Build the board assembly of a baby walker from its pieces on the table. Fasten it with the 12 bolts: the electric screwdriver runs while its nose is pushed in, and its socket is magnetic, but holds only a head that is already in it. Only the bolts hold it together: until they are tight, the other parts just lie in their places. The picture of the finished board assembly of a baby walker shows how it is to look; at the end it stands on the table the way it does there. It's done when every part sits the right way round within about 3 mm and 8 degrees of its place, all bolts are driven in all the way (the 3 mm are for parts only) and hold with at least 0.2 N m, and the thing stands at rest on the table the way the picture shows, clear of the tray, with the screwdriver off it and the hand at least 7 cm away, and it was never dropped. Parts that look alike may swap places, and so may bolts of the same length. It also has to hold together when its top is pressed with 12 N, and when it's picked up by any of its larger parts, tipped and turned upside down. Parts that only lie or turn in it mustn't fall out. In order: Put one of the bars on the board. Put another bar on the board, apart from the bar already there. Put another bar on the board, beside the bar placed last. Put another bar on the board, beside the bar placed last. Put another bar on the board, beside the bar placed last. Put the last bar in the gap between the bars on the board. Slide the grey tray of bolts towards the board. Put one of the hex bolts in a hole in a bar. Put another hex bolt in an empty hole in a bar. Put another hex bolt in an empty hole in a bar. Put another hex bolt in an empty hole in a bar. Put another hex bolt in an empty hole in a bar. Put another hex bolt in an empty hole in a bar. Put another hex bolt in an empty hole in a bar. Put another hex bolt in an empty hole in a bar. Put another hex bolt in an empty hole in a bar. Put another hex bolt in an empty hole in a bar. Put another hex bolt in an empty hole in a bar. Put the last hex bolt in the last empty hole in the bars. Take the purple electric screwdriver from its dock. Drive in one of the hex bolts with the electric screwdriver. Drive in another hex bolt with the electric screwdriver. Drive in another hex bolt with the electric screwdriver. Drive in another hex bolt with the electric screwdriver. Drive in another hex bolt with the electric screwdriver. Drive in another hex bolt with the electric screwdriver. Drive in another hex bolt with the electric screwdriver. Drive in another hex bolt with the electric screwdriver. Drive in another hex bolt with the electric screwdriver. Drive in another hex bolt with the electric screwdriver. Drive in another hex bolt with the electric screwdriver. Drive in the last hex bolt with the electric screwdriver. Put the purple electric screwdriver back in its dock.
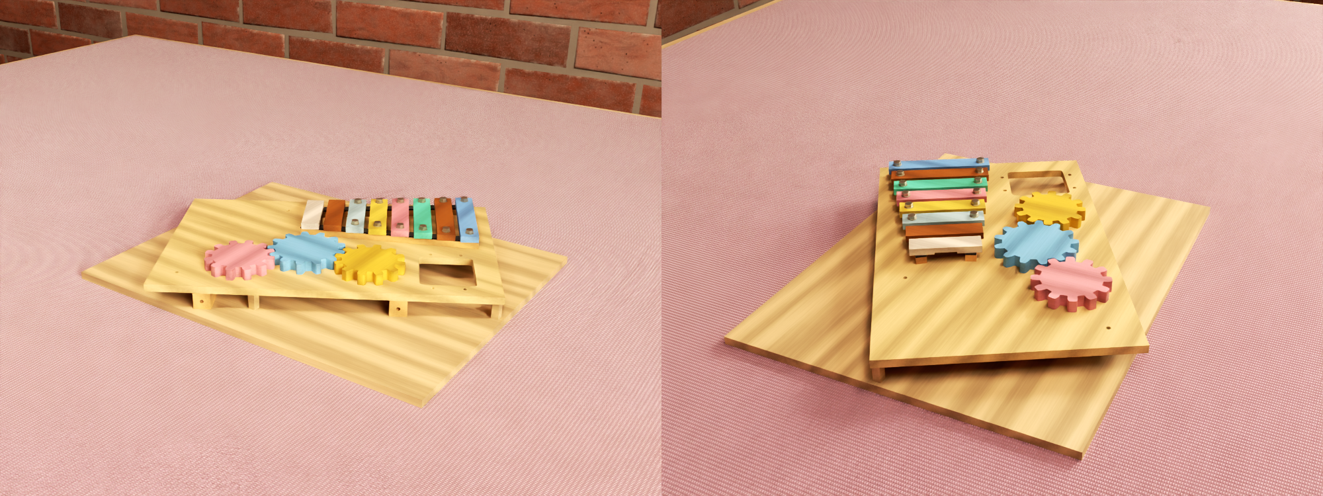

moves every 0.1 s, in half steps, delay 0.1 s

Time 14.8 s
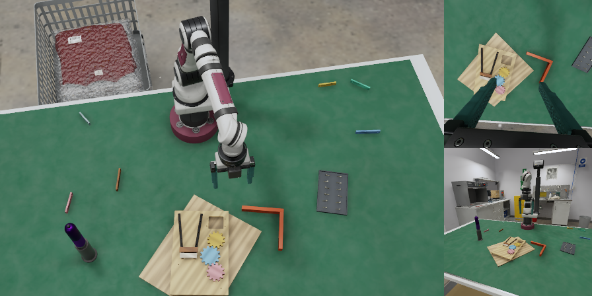C560 R503808403501600499599499515080

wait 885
R511504504499502498496
R531512512499506496500
R552522524500510493500
R574530533499514488500
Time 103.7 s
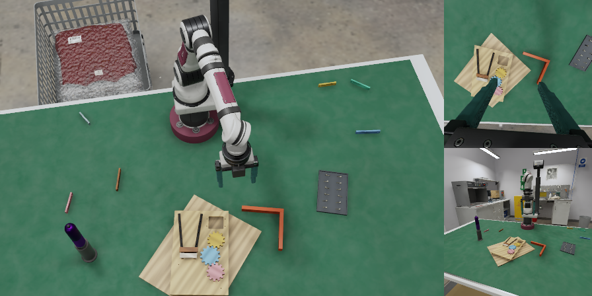C560 R508810405503600499599497512076

R586534539499516486500
R589536544498518484500
R590538548500518483500
R591538550501518484500
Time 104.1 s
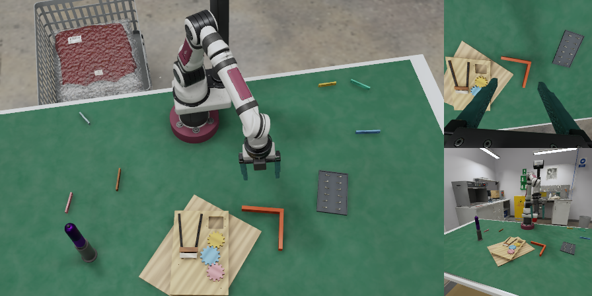C560 R526817414512599497599488499076

R593536548503518483500
R591536550503516483500
R589538554503516483500
R589536554503518483500
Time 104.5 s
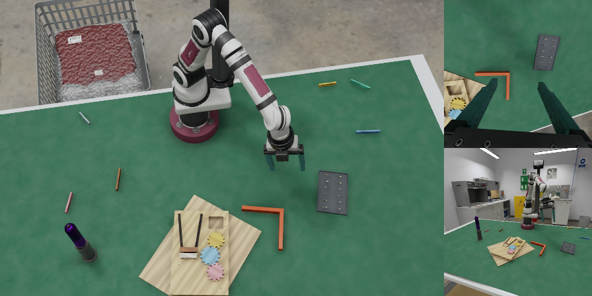C560 R546825425522598496597478486076

R588534555505518484500
R586534559505516484500
R586534559505516484500
R587536560507516485500
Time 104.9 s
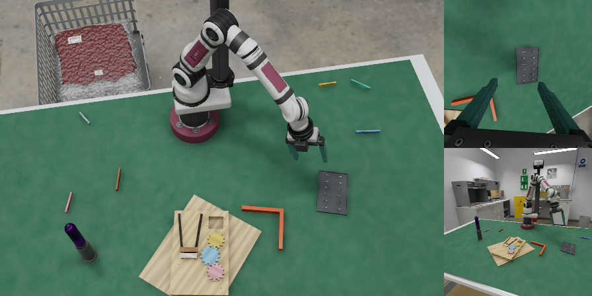C560 R565833437531595495591469473076

R587536560507516485500
R583536563507516485500
R582536564507516485500
R582536564509516486500
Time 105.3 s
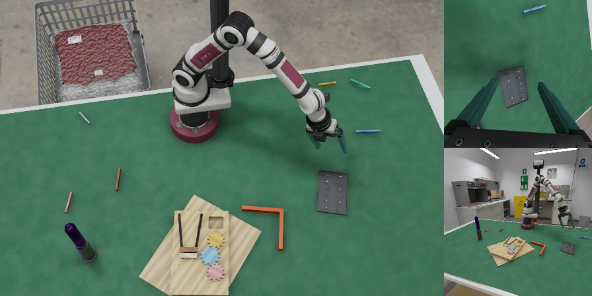C560 R583841450539592495584463460076

R583534566509516486500
R583534568508516487500
R579532571511516487500
R576532573511516487500
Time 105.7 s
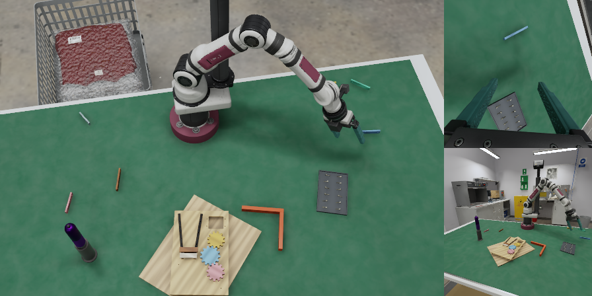C560 R600849464545589495575459448076

R576532573511516487500
R573532573509516488500
R566534566510514490500
R551540552508510491500
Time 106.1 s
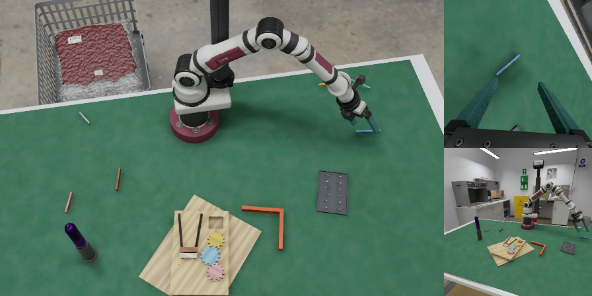C560 R616856479551586495565458436076

R531540532505506494500
R516532515
R505522504
R500512500
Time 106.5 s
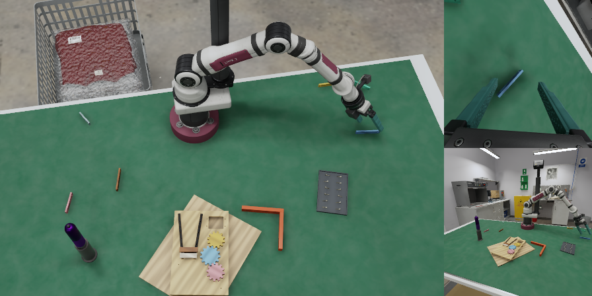C560 R622864485553585496561459432076

hold
R500500500
hold
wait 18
R500496500503504500460
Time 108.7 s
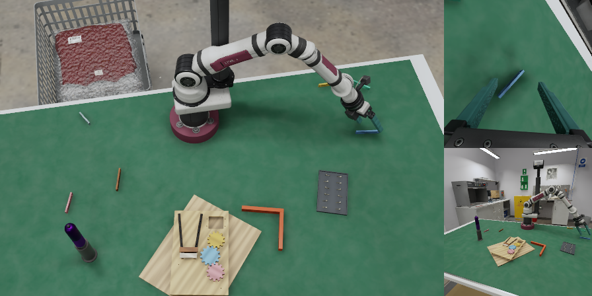C560 R622865485553585496561458432076

R502484499508516504460
R502478499515526507460
R502480499518530507500
R502486499518530507460
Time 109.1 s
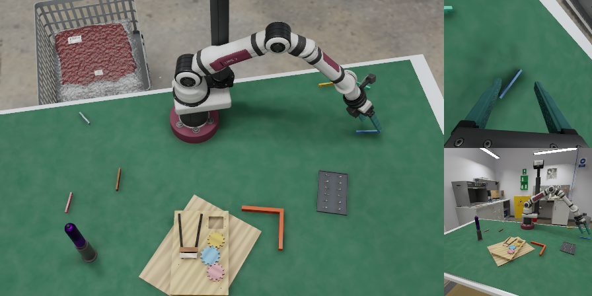C560 R622862485550587496552466422055

R502496499518530507467
R502504499518532507500
R503506500519532506500
R503510500519530506500
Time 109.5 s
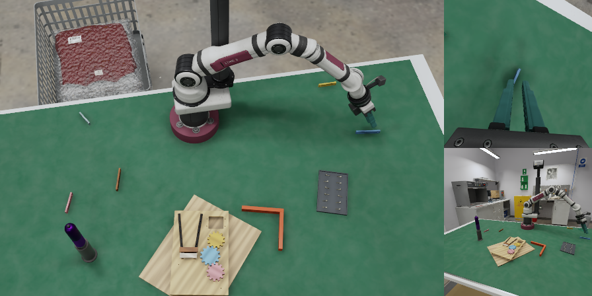C560 R622861484544590497533480408015

R502518499518530507500
R502526499518530507500
R500538500516530505500
R501542502514524505500
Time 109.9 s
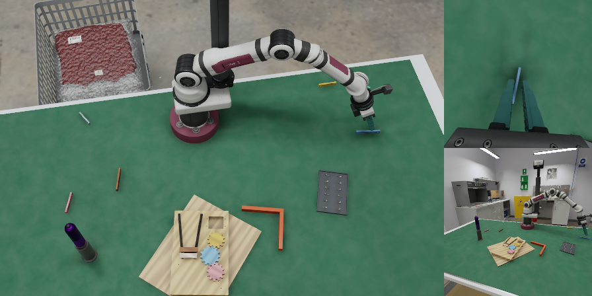C560 R623866484539592500511495401015

R503534500507514502500
R501522502503504500500
R499512508
R498502511
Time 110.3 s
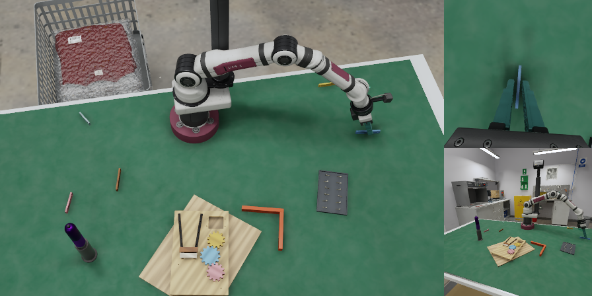C560 R623873485537593501502500400015

R499498513
R502500509
hold
R500500500500500500510
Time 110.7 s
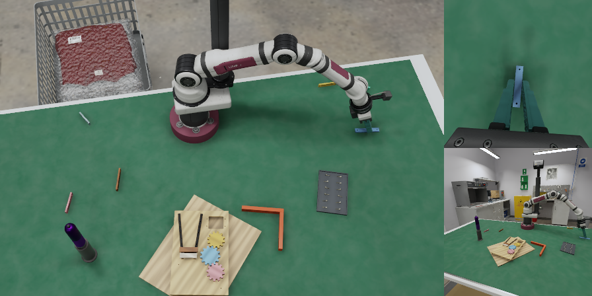C560 R623873487537593501503500400015

R499498498
hold
hold
hold
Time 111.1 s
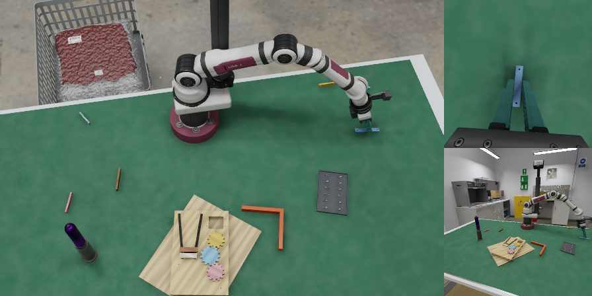C560 R623872487537593501503500400015

hold
hold
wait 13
R500504500
R500508500
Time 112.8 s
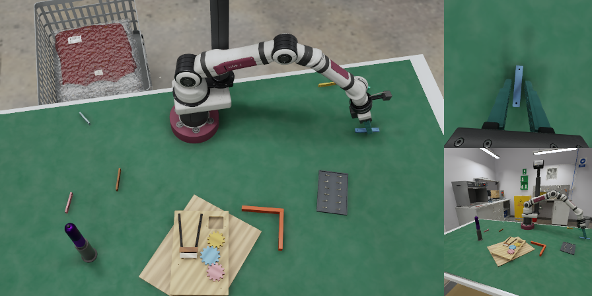C560 R623873487537593501503500400025

R502510499
R500510500500500500492
hold
R500504500
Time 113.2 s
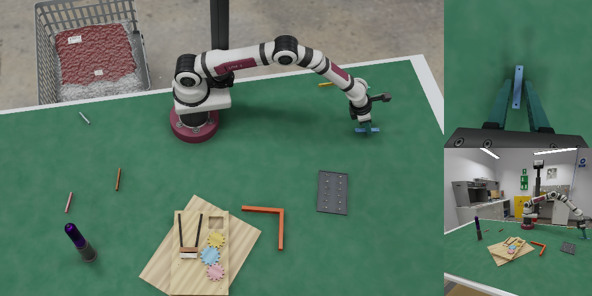C560 R623875487537593501503500400025

R500502500500500500492
R500500500
R500500500500500500494
hold
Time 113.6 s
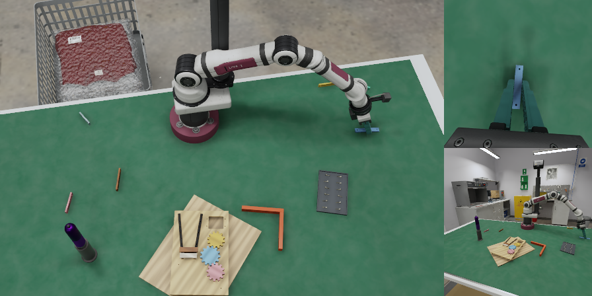C560 R623875487537593501503500400013

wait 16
R500498500
R499488498
R498474497
R485466479
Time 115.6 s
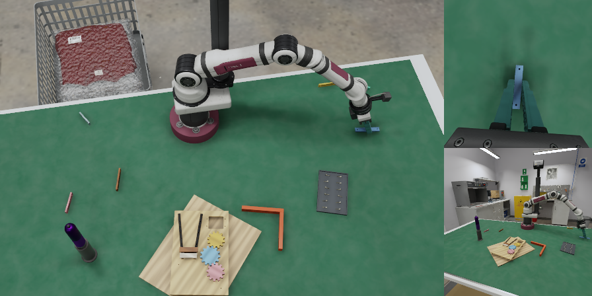C560 R623873486537593501503500400013

R466462458
R452468441
R439476428
R430482422500502503500
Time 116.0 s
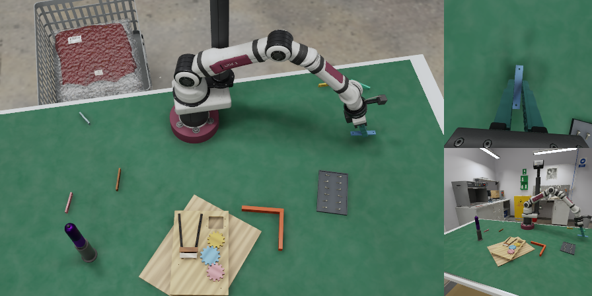C560 R615866476538592501503500400013

R427484422
R424486424
R421488427
R421490429
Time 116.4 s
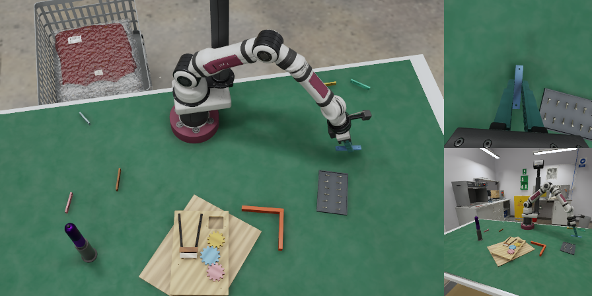C560 R599862460538592501502500400013

R420492432
R417492434
R413492435501502502500
R411492439
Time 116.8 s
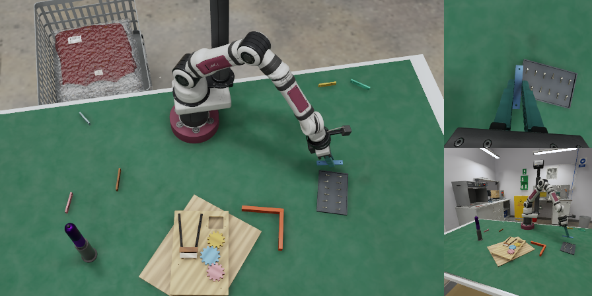C560 R581860445538592501502500400013

R409494440
R407496442
R407496444
R405496448
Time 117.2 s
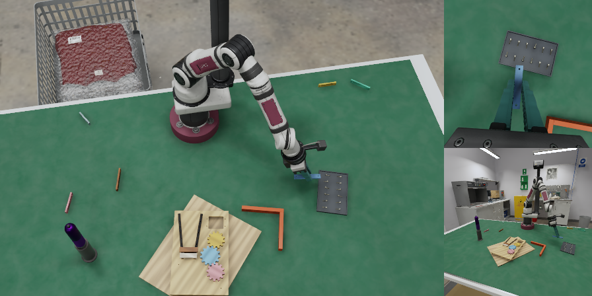C560 R562858432539592501501501400013

R402496451
R402498455500502503500
R404498457
R402498458
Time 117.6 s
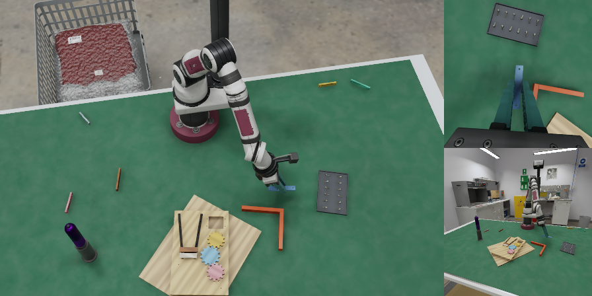C560 R541857422539592500500500400013

R402498461
R398500463
R396502467
R394502471500502503500
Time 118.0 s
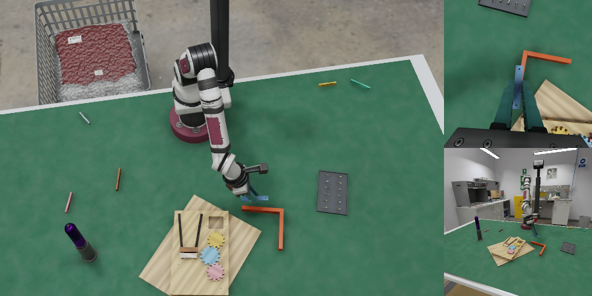C560 R519856413539592500500500400013

R394502474
R393504477
R395506478501500504500
R394508481
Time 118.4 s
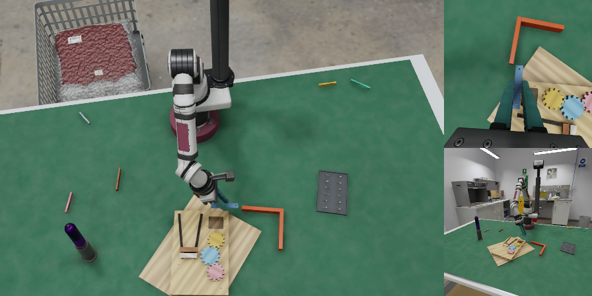C560 R496857408539592499499500400013

R395510485
R408516490
R430522492
R458528496500502503500
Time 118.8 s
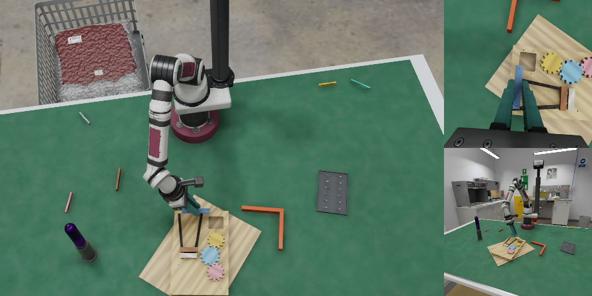C560 R476859405538592500499500400013

R483528497
R497518500
R500506500
hold
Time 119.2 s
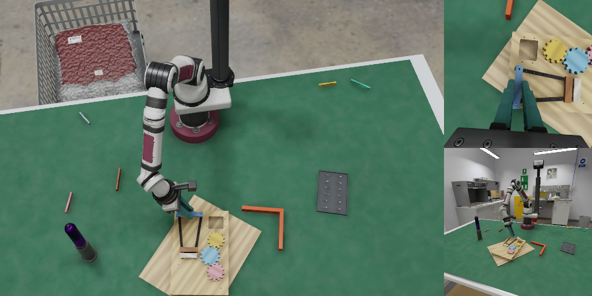C560 R472864405537593499498500400013

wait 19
R500502500
R501508502
R503514500501500502500
R503514500
hold
